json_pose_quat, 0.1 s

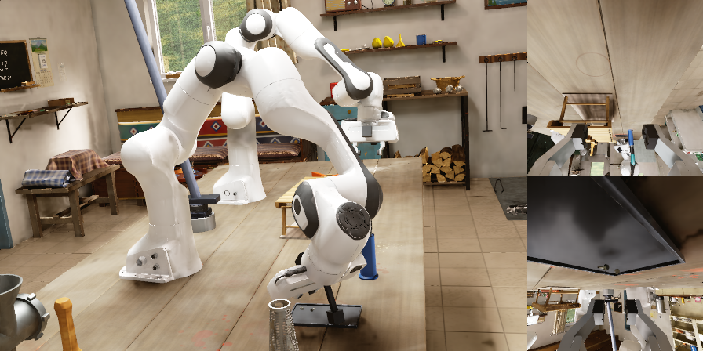R 463 -605 53, -46 51 -72, -74 -67 0, 22. L 531 337 164, -5 -42 -91, 99 -11 0, 60. Camera 719 -1784 579, -26 94 -22, 97 24 -9
{"right": {"position": [0.463, -0.605, 0.053], "rotation": [0.152, -0.848, 0.376, 0.341], "gripper": 0.022}, "left": {"position": [0.531, 0.337, 0.164], "rotation": [0.143, 0.728, 0.652, -0.160], "gripper": 0.060}}

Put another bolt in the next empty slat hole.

{"right": {"position": [0.460, -0.606, 0.050], "rotation": [0.175, -0.824, 0.418, 0.340]}}
